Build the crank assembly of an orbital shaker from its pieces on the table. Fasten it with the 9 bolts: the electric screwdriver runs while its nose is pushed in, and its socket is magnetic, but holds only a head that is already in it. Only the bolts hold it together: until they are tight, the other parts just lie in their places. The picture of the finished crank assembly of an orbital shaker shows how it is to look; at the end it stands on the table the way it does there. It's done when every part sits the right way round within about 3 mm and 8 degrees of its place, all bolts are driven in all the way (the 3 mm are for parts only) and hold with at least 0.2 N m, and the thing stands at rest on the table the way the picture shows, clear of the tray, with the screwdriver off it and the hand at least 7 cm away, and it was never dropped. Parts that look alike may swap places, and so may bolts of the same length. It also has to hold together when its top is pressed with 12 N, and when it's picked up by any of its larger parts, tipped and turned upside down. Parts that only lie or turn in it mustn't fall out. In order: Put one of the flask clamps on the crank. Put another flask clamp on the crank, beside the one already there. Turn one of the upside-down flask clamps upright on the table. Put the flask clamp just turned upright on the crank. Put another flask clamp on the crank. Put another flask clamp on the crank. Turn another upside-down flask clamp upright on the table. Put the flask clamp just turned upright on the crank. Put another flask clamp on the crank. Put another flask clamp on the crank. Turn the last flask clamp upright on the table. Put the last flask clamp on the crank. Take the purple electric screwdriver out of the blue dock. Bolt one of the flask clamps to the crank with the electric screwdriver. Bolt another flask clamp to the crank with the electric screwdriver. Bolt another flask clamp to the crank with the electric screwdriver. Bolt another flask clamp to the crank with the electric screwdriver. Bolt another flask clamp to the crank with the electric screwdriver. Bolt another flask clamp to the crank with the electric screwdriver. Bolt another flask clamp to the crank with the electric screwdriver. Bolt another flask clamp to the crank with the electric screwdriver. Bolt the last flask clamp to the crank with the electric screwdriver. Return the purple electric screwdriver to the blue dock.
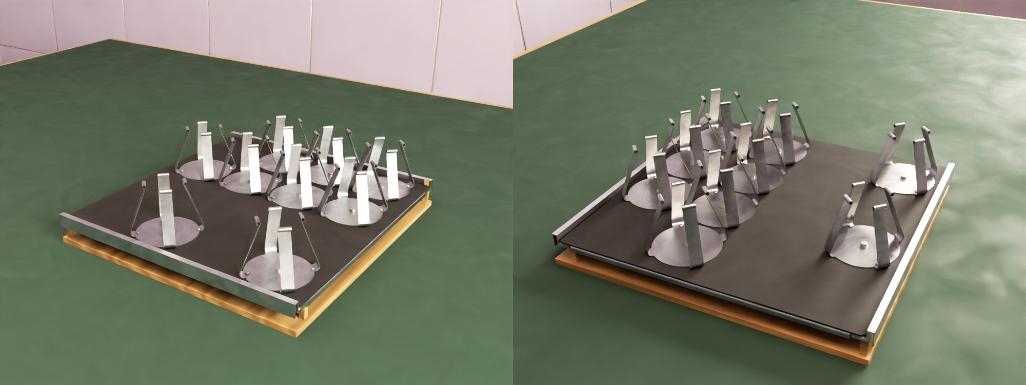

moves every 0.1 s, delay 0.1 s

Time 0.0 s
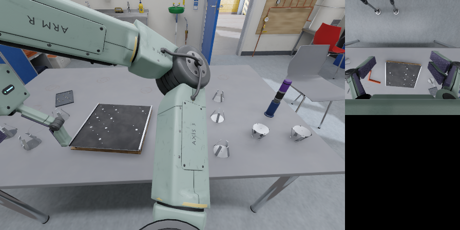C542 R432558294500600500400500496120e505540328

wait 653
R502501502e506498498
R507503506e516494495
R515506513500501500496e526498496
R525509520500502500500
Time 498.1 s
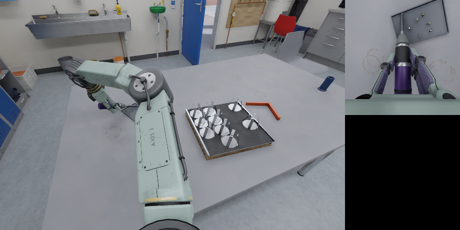C542 R425621401521594528552514415032e486555333

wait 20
R500497500
R499492498
R503484498499501502500
R513473498497503505500
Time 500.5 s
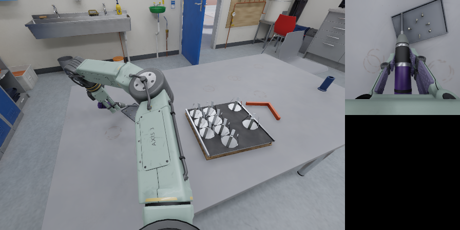C542 R425619401520594527551514415032e487555333

R526467500494505508500
R538467501492506511500
R544470502491507512500
R547471503491508513500
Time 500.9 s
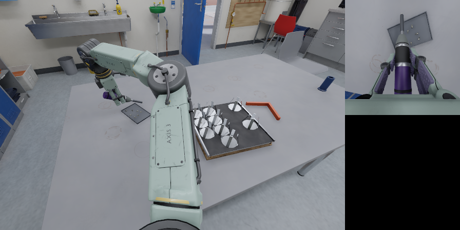C542 R437607401509598518543512411032e498550332

R548471504490508513500
R550472502490507513500
R549474500491507513500
R548476499493507513500
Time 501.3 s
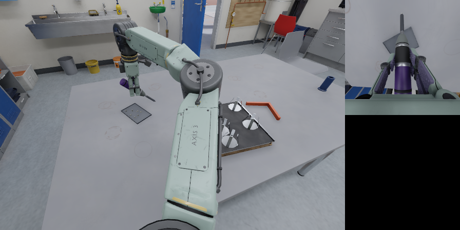C542 R458595401491599504531507405032e517548329

R548477498494506513500
R550477499495506514500
R550478500495506514500
R551480499495506513500
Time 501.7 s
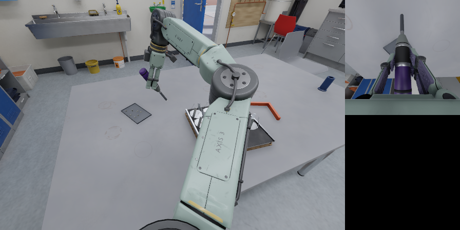C542 R479586401470596498520504402032e533548324

R551482499495506513500
R551484497496506513500
R551486496496506514500
R552488495496506514500
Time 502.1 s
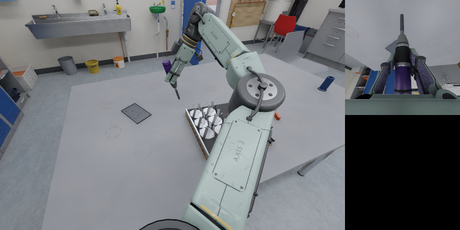C542 R500578400452587496511501401032e545551319

R551492494497506513500
R550497492498506513500
R546504491499505512500
R534518494499503509500
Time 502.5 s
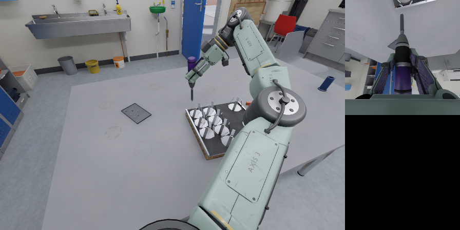C542 R522576397434575498502498400032e555556313

R519529495500502505500
R507531497500501502500
R503526498
R500517500
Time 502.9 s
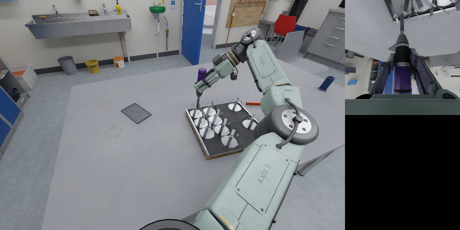C542 R530588395429570499499498400032e563565308

R500510500
R501504500
R501502500
hold
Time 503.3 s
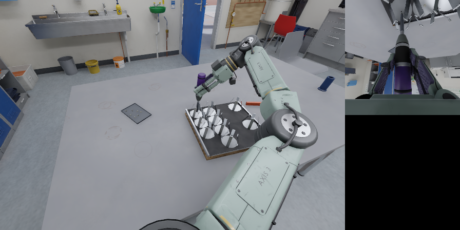C542 R530592395429571499500498400032e564568308

hold
hold
hold
hold
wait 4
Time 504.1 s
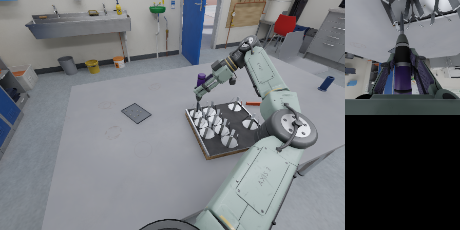C542 R530592395429571499500498400032e564568308

hold
hold
hold
hold
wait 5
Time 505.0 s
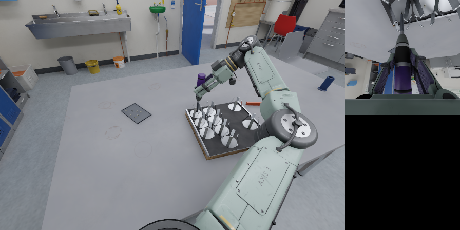C542 R530592395429571499500498400032e564568308

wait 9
R500500500
R499502500
R499504501
R499503501
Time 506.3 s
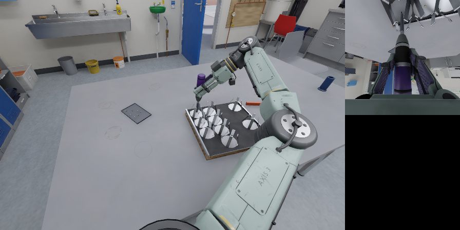C542 R529593395429571499500498400032e564568308

R499503500
R500502500
R501502500
hold
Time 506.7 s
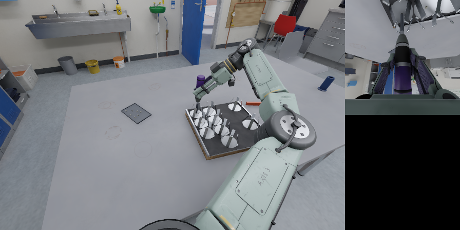C542 R529594396429571499499498400032e564569308

hold
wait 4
R500500500
R499501500
R499503500
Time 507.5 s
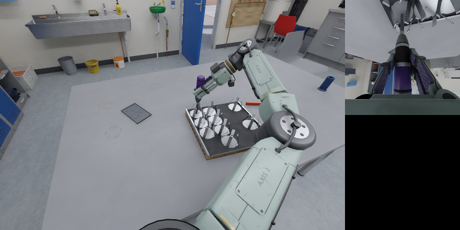C542 R529595396429571499500498400032e564570308

R500504500
R500506500
R500506500
R500506500
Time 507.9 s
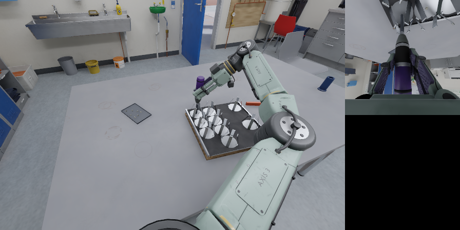C542 R529596396429571499500499400032e564570308

hold
hold
R500505501
R500505502
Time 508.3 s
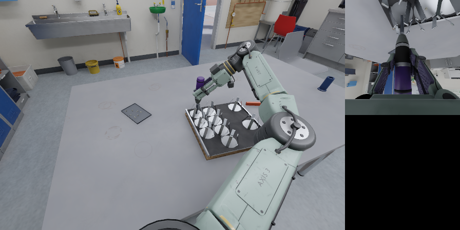C542 R529596396430571499500498400032e564570308

hold
R499505502
hold
R498506501
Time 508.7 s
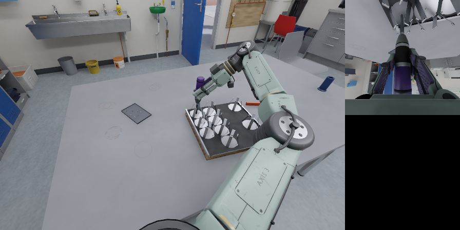C542 R529596396429571499500498400032e564570309

hold
R499506500
hold
R500506500
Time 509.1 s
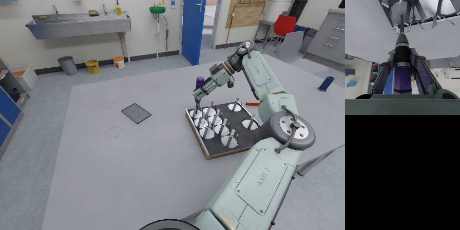C542 R529596396430571499500498400032e564570308

hold
R500506501
R500507502
hold
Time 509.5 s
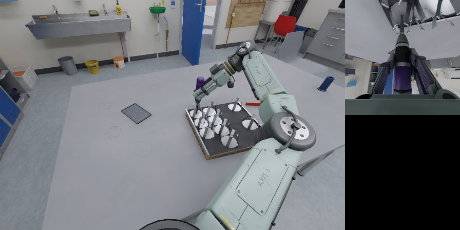C542 R529596396430571499500498400032e564570308

hold
R499507502
hold
R498508501
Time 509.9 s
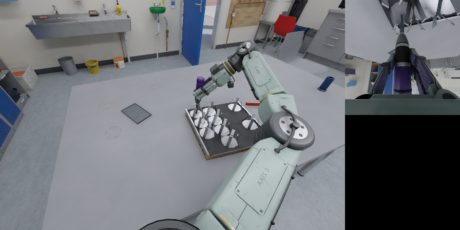C542 R529596396429571499500498400032e564570308

hold
R499508500
hold
R500508501
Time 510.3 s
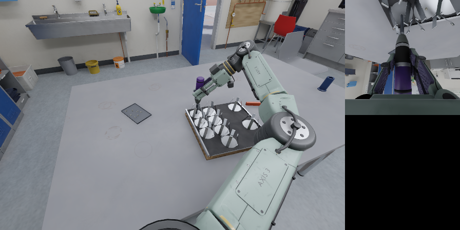C542 R529596396430571499500498400032e564570308

hold
R499509502
hold
hold
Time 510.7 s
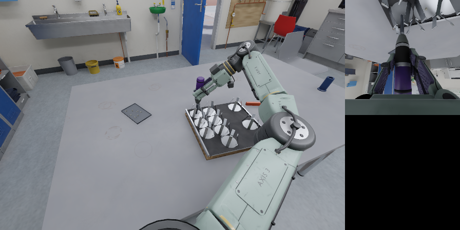C542 R529596396430571499500498400032e564570308

hold
hold
hold
hold
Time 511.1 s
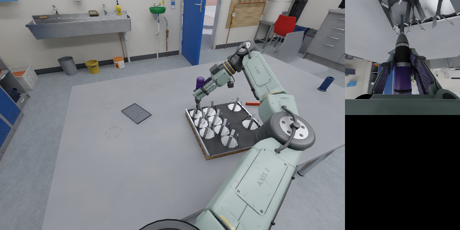C542 R529596396430571499500498400032e564570308

hold
hold
hold
hold
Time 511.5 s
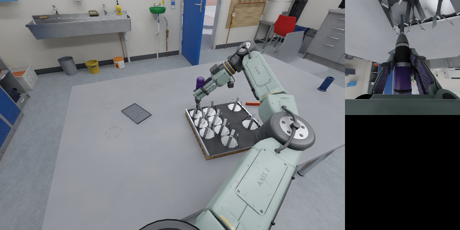C542 R529596396430571499500498400032e564570308

hold
hold
hold
hold
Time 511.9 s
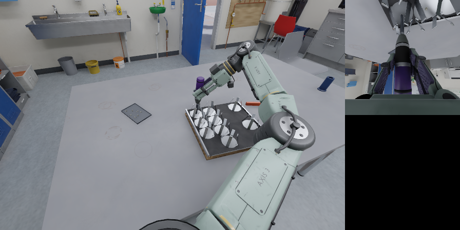C542 R529596396430571499500498400032e564570308

hold
hold
R499509502
R498508503
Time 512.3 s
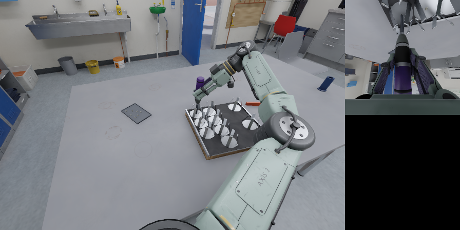C542 R529596396430571499500498400032e564570308

R498508504
hold
R499508501
R499508499
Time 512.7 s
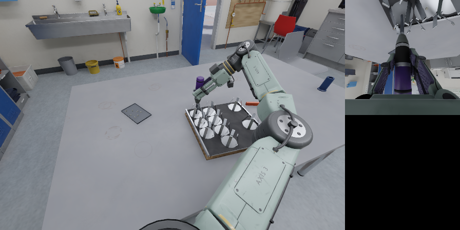C542 R529596396430571498500497400032e563570309

R499508498
hold
R500508501
R501508503
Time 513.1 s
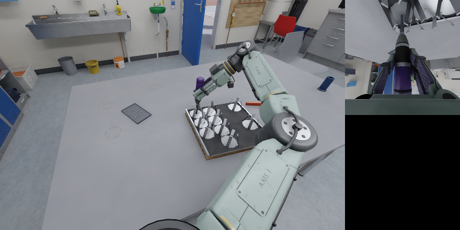C542 R529596395430571499500499400032e565570308

R501508503
hold
R499509502
R497509501
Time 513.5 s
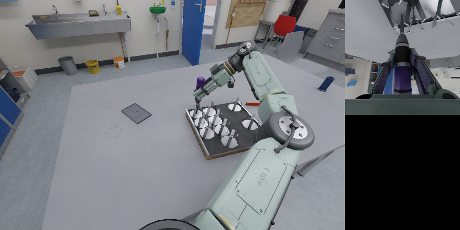C542 R529596396429571499500498400032e564571309

R496509500
hold
R499509501
R500508502
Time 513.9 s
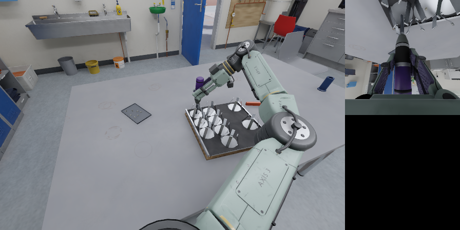C542 R529596396430572499500499400032e565570308

R500508502
hold
hold
hold
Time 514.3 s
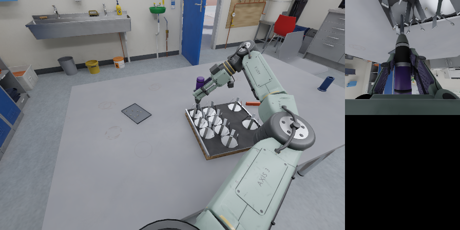C542 R529596396430571499500498400032e564570308

hold
hold
hold
hold
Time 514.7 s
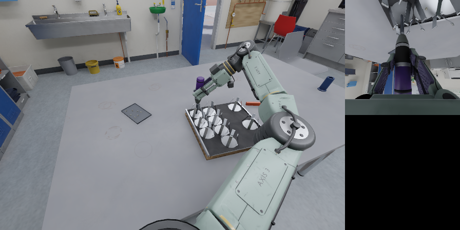C542 R529596396430571499500498400032e564570308

hold
R498508503
hold
hold
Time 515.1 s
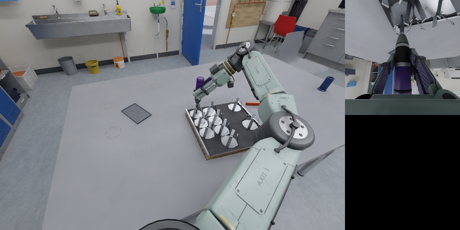C542 R529596396430571499500498400032e564570309

R499508500
R499508498
hold
hold
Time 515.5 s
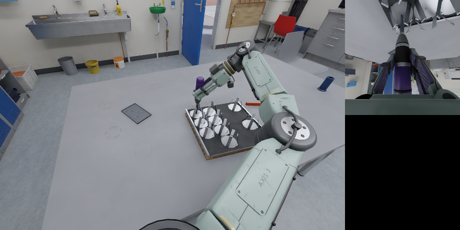C542 R529596395430571500500499400032e565570308

R500508502
R501508503
R501508504
R500508503
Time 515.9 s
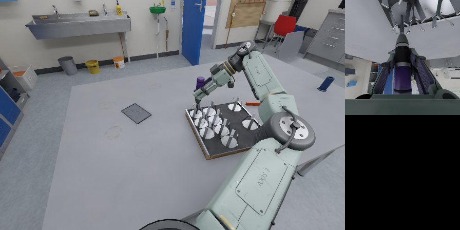C542 R529596396429571499500498400032e564570308

R498508501
R496507500
hold
hold
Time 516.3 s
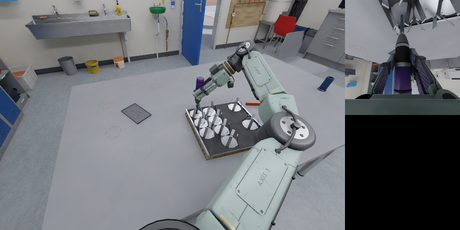C542 R529596396430572499500499400032e564570308

R499507501
R500507501
hold
hold
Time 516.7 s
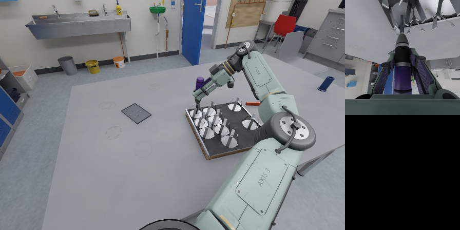C542 R529597396430571499500498400032e564570308

hold
hold
hold
hold
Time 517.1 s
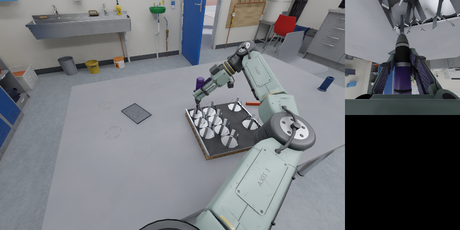C542 R529597396430571499500498400032e564570308

hold
hold
hold
hold
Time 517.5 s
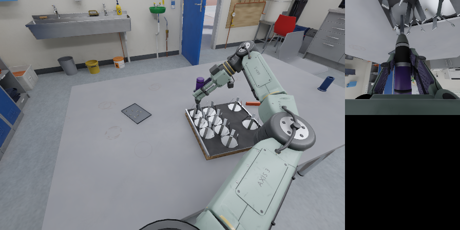C542 R529597396430571499500498400032e564570308

hold
hold
hold
hold
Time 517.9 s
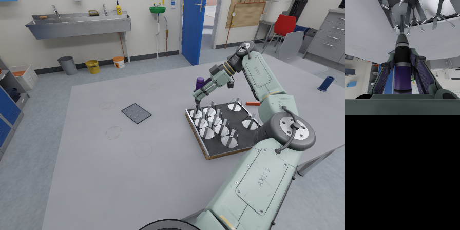C542 R529597396430571499500498400032e564570308

hold
hold
hold
hold
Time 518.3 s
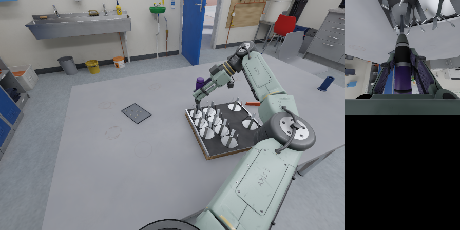C542 R529597396430571499500498400032e564571308

hold
hold
hold
hold
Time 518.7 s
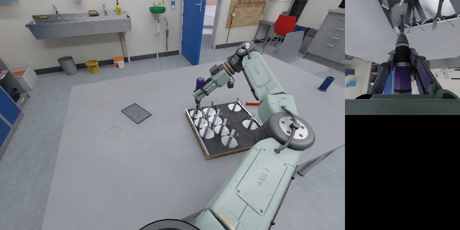C542 R529597396430571499500498400032e564571308

R499505501
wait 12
R499503501
R499499501
R499493501
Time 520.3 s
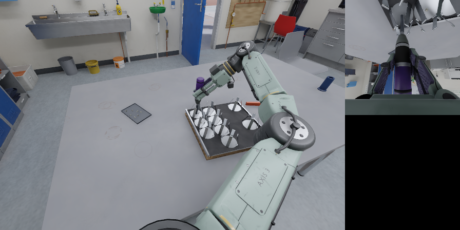C542 R529597396430571499500498400032e564570308

R499486501
R499481500
R500484499
R501493500
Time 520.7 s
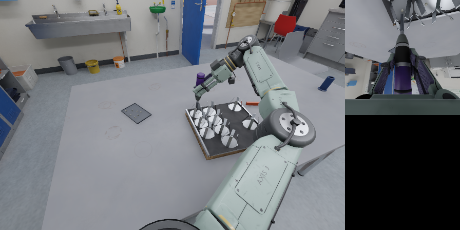C542 R529591396430571499500498400032e563568309

R501497501
hold
hold
hold
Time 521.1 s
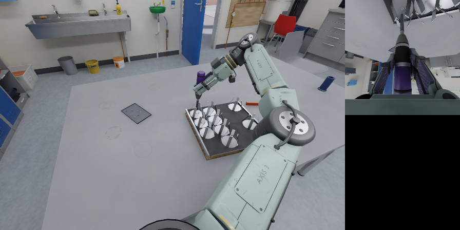C542 R529590396429571499500498400032e563567309

hold
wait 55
R500496499
R500491499
R499480500
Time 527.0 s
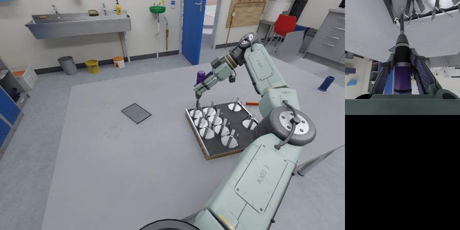C542 R529589396429571499500498400032e563567309

R498468500
R487466501500499496500
R469475501501498491500
R454487502502498488500
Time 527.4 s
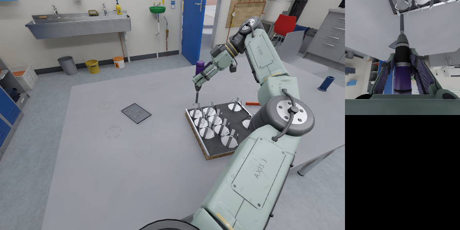C542 R525578396432574498500498400032e559560311

R450498502502498487500
R450505500503498487500
R451511499504498487500
R451514497505497487500
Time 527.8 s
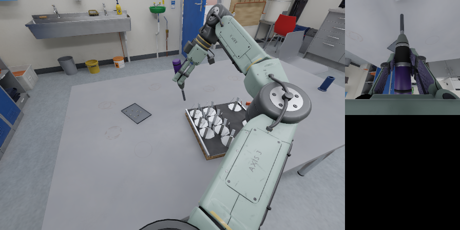C542 R504578396448586500504502400032e555553312

R452516496505497487500e486492507
R454517496505498487500
R454517496506498487500
R453518496506497487500e477495513
